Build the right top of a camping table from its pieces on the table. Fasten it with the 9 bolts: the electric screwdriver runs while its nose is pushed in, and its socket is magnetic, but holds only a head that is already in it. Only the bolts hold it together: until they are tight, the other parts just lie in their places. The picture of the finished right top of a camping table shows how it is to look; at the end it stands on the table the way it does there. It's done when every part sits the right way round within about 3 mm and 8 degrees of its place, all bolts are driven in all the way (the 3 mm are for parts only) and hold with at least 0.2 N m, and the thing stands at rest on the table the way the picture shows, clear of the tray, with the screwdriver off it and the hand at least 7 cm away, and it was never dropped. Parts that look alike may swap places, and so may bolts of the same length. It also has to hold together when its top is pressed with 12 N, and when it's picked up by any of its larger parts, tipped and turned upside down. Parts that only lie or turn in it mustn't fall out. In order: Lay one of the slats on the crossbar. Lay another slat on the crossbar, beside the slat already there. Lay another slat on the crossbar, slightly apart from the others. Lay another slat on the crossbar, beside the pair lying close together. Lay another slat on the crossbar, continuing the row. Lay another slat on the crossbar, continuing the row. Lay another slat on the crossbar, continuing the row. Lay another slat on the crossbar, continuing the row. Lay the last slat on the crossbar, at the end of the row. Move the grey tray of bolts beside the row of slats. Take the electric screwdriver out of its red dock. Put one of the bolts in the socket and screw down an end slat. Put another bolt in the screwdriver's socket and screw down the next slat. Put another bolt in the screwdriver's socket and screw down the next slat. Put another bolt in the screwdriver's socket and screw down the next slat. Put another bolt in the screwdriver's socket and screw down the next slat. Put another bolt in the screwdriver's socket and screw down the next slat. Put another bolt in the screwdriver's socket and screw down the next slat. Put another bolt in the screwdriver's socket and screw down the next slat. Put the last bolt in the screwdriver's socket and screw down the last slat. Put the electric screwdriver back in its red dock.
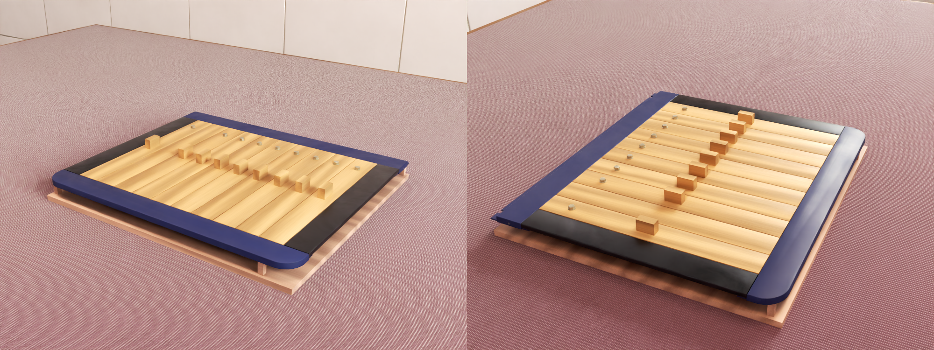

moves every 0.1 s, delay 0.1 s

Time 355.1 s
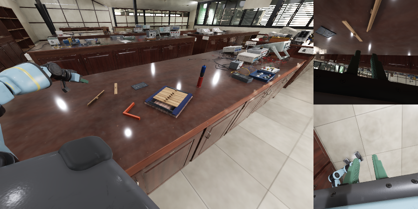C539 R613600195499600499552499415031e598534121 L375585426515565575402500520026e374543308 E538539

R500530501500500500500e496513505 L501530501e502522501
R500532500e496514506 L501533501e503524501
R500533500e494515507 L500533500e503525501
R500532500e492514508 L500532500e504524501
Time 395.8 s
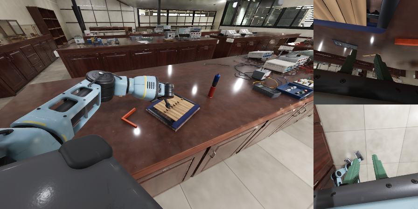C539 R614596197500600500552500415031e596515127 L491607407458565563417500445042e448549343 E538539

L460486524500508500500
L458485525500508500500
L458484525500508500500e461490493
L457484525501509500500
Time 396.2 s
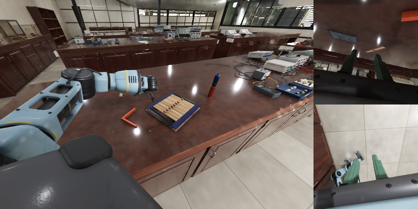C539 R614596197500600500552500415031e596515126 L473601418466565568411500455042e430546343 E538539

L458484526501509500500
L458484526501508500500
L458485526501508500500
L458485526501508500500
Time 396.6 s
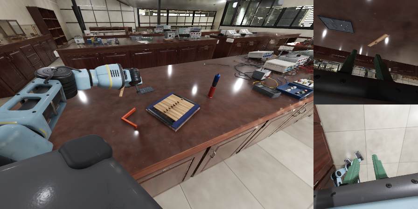C539 R614595197500600500552500415031e596515126 L455594429475564572406500467042e415544339 E538539

L458484525501508501500e480496490
L459484525502508501500
L461485524502508500500
L463488522501508500500
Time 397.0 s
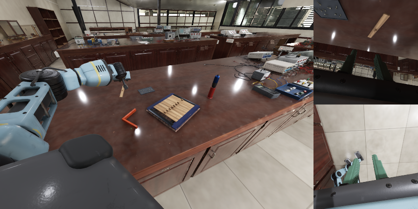C539 R614597197500600500552500415031e597516127 L437589441483563576402500479042e406544335 E538539

L465487521502507500500
L470492517502506501500
L482498510501504501500
L492501505
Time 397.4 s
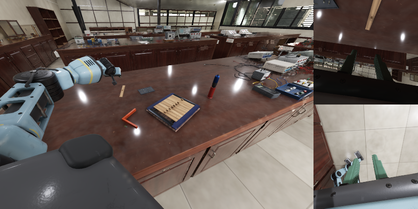C539 R614597197500600500552500415031e597516127 L423585450491561578401500488042e403544334 E538539

L498501502
hold
hold
hold
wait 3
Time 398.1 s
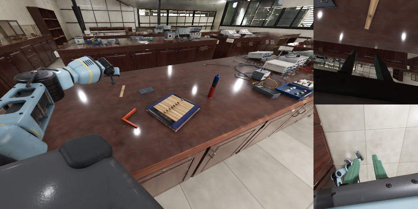C539 R614597197500600500552500415031e597516127 L422585450491561579401500489042e403545334 E538539

hold
R500502500 L500502500
R500506500 L501507500e499512500
R500513500 L501514500e498523500
R499519500 L499521499499500500500e498529500
R500522500500500500500e500514504 L499523500e498532500
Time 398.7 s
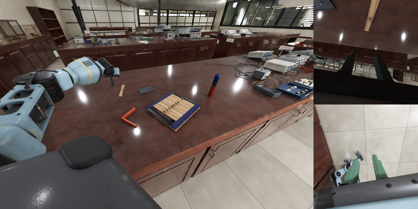C539 R613597196500600499552500415031e596515126 L422585449491561578401499489042e402546333 E538539

R500527500e500518505 L500528500e498536500
R500531500e498523505 L500531500e498539500
R501532500500500500500e497525505 L500531501e497539501
R500533500e495527506 L500533501e497539501
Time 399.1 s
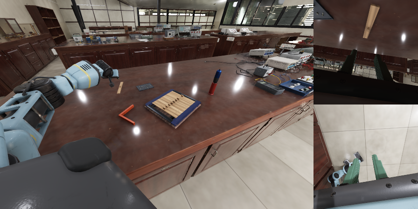C539 R612600194500600499552500415031e595513126 L420588447491562578401500489042e400552331 E538539

R500533501e493527506 L500533500e496538501
R500531501e491525507 L501530500e495536502
R500528501e489523507 L501527501e494534503
R500523500e486520507 L500522501e494529503
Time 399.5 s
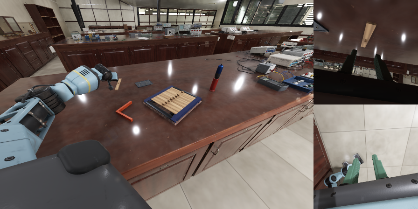C539 R610604192499600500552500415031e595514125 L418592445491562578401500489042e399559329 E538539

R501517500e485515506 L500516501e492523503
R500511501e485511505 L500510500e492518502
R500505501e486506504 L500503500501500500500e493512502
Re489503503
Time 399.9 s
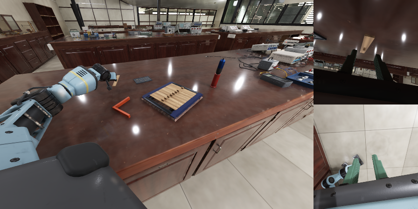C539 R609602190499600500552500415031e593510124 L417590443491562578401500489042e397558327 E538539

R500500500500500500500 Le498501501
hold
L499498500500500500500
hold
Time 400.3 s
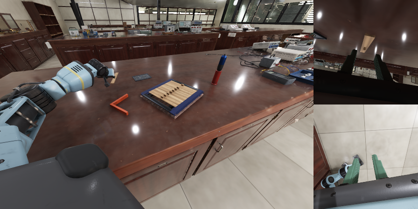C539 R608596189500600500552500415031e589505124 L415584442491561579401500489042e394555326 E538539

hold
hold
R500500500
L500501500
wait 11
L500502501
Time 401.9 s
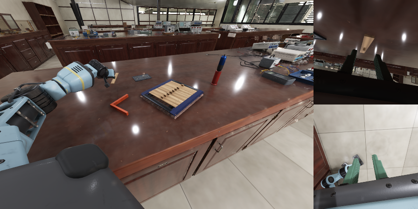C539 R608597189500600500552500415031e589505124 L415585442491561579401500489042e395555326 E538539

L499510505500500499500
L499518508
L499522509500500498500
L499521508
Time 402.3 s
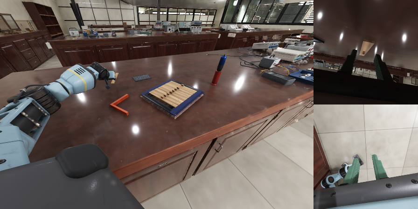C539 R608597189499600500552500415031e589505124 L415590444492561579401501489042e397557327 E538539

L499515505500500499500
L500508501
L500503500
L500501500
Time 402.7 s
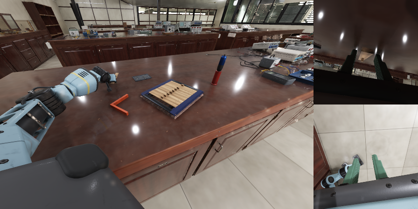C539 R608597189499600500552500415031e589505124 L415595446493561579401502489042e399559328 E538539

hold
L500501500499500500460
L500501500499500500460
L501501500500500500465
hold
